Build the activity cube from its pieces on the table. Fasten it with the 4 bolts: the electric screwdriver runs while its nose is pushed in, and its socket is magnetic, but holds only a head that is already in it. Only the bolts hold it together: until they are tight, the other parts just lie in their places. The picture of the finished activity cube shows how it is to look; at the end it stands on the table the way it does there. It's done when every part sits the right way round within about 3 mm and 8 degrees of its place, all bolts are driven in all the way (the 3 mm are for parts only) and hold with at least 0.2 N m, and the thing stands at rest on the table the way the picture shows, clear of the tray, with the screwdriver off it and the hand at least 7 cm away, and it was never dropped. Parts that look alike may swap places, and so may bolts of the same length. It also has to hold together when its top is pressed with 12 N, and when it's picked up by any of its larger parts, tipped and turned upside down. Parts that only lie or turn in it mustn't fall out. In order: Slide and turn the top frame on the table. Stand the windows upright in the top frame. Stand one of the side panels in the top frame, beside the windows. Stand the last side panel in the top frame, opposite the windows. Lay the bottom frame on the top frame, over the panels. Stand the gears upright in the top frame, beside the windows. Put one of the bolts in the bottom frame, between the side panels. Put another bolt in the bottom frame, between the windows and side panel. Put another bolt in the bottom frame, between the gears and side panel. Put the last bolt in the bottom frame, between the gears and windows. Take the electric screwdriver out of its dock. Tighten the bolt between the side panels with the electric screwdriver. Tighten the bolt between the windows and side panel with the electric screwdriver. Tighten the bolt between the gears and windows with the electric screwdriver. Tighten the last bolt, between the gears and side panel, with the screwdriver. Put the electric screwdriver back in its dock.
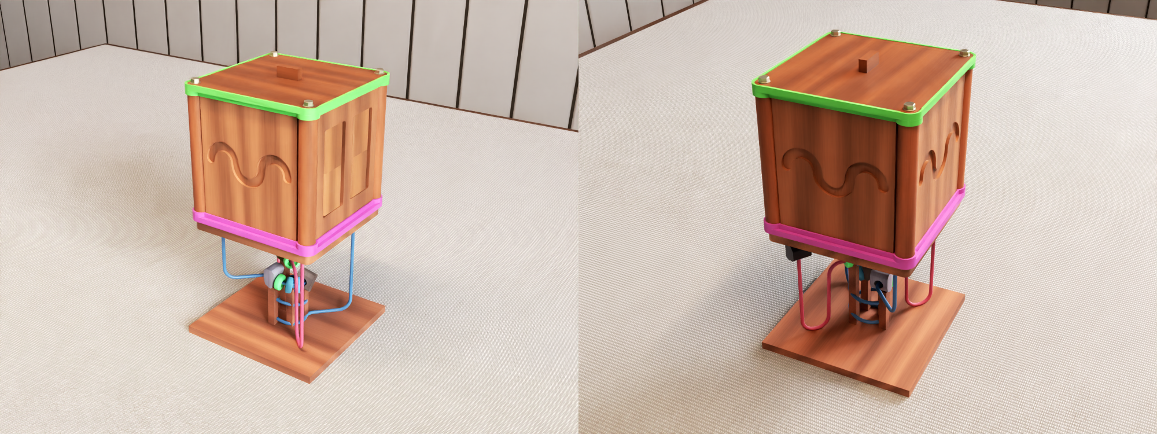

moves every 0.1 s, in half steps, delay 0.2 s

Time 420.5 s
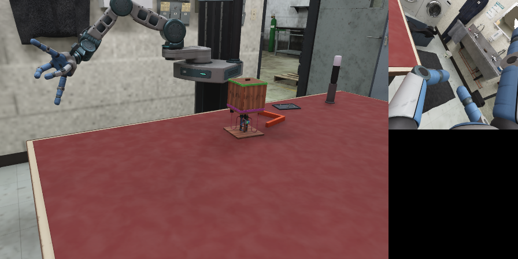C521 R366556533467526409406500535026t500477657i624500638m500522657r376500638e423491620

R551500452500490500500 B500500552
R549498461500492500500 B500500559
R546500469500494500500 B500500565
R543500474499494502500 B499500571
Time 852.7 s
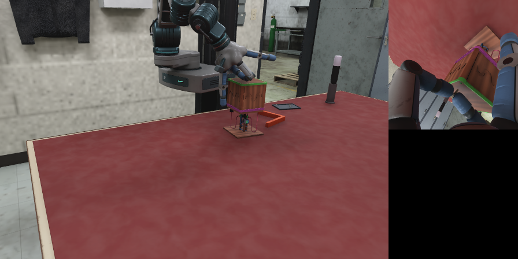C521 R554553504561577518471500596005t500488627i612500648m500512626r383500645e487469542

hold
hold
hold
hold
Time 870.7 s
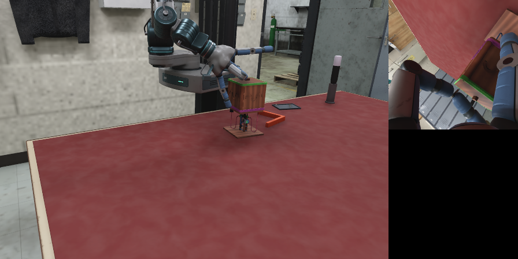C521 R554550502583555500501500600005t500488627i612500648m500512626r383500645e477470545

R498508499500502500500
R500508500
R502510501
R500510500
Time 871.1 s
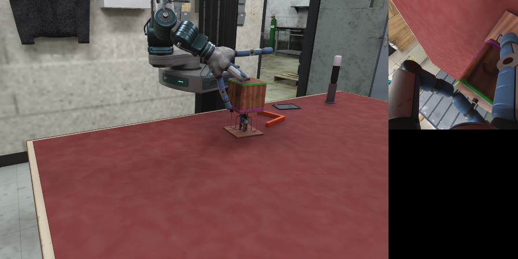C521 R554552502584555498503499600005t500488627i612500648m500512626r383500645e477470545

R500508500500500503500
R500504500
R500502500
R499502502498500499500
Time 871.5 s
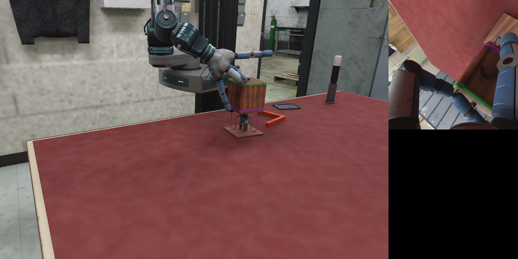C521 R554553502583556498503499600005t500488627i612500648m500512626r383500645e477471544

hold
hold
hold
hold
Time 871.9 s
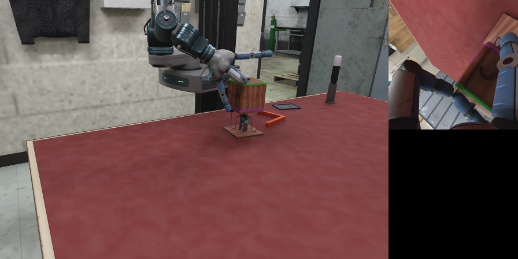C521 R554554502583556498503500600005t500488627i612500648m500512626r383500645e477471544

hold
hold
hold
hold
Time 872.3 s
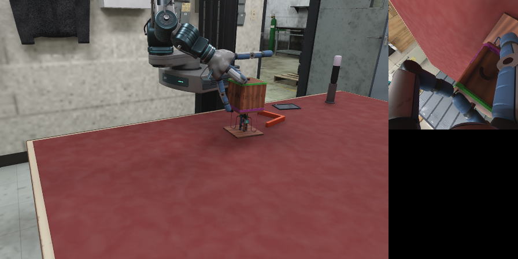C521 R554554502583556498503500600005t500488627i612500648m500512626r383500645e477471544

hold
hold
hold
hold
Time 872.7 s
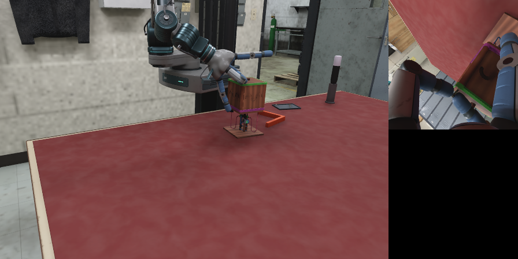C521 R554554502583556498503500600005t500488627i612500648m500512626r383500645e477471544

hold
hold
hold
hold
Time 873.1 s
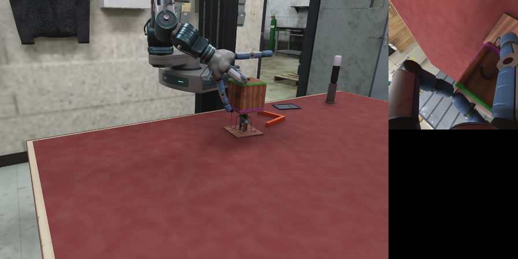C521 R554554502583556498503500600005t500488627i612500648m500512626r383500645e477471544

hold
hold
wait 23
R501502498501502496500
R501502498502504494500
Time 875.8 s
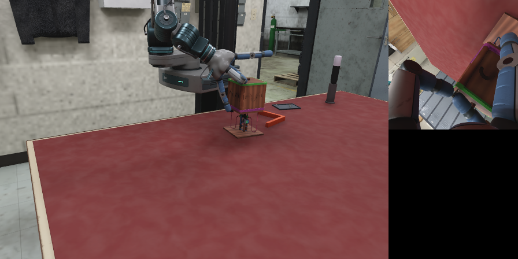C521 R554554502583556498503500600005t500488627i612500648m500512626r383500645e477471544

R500502500
hold
R502500501498500499500
R500500500
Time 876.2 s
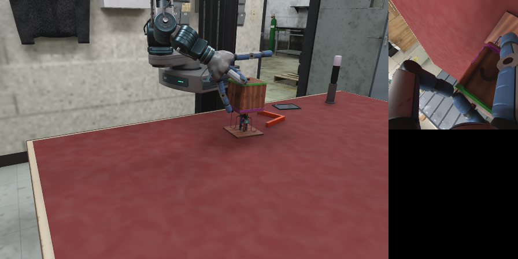C521 R554554502585553497504499600005t500488627i612500648m500512626r383500645e477471543

hold
hold
hold
hold
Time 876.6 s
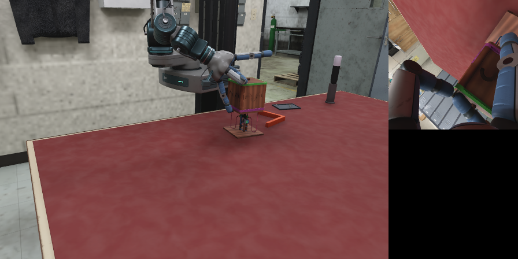C521 R554554502585553496504500600005t500488627i612500648m500512626r383500645e477472543

hold
R500500500500500503500
R502500501501498506500
hold
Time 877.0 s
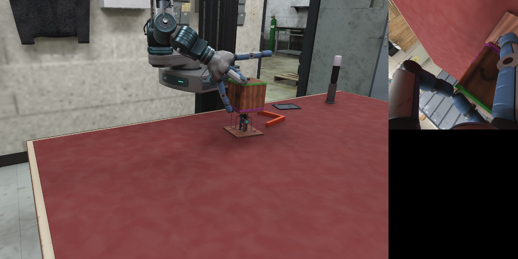C521 R554554502585553496504500600005t500488627i612500648m500512626r383500645e477472543

R500500500499500502500
R500500500
hold
hold
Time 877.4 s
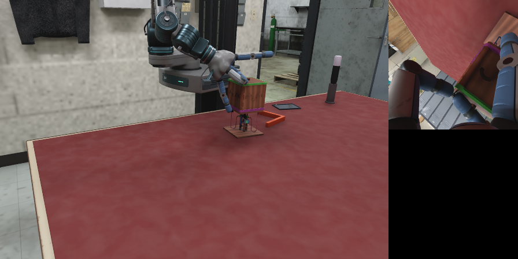C521 R554554502583555497504500600005t500488627i612500648m500512626r383500645e478471544

hold
Re495506504
hold
hold
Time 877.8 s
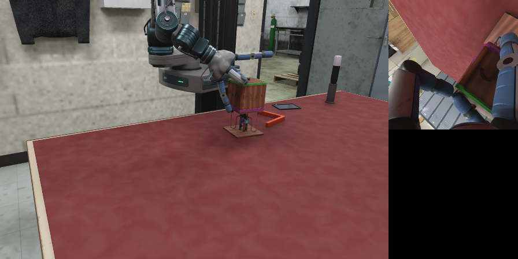C521 R554554502583555497504500600005t500488627i612500648m500512626r383500645e478471544

Rm500499500
hold
hold
hold
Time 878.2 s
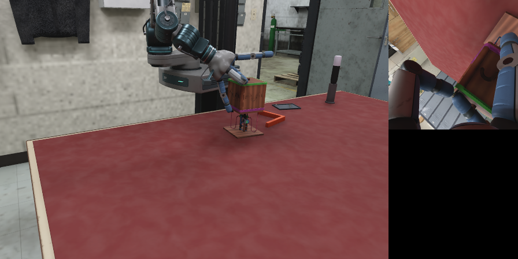C521 R555554502583555497504500600004t500488627i612500648m500511626r383500645e477471545

Rt500501500
Rr499500499
Ri501500499
Ri502500498r498500499
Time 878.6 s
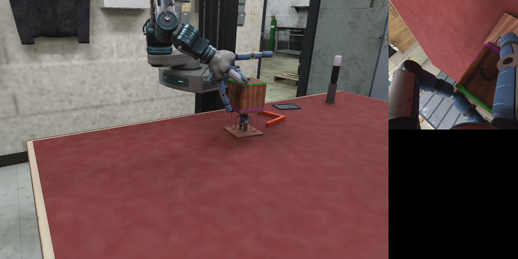C521 R555554502583555497504500600004t500488627i612500648m500511626r383500645e477471545

Ri504500497r498500498
Ri504500497
Ri504500497r497500498
Ri504500497
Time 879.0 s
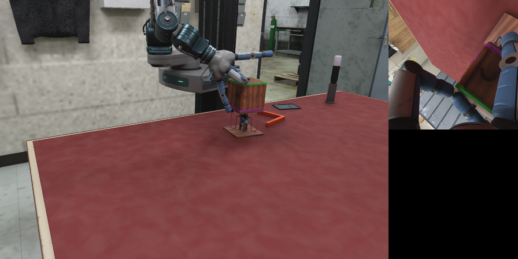C521 R554554502583555497504500600003t500489627i613500646m500511626r382500644e477471545

Ri504500497r498500498
Rm500500501r498500498
Ri502500498
Ri502500498
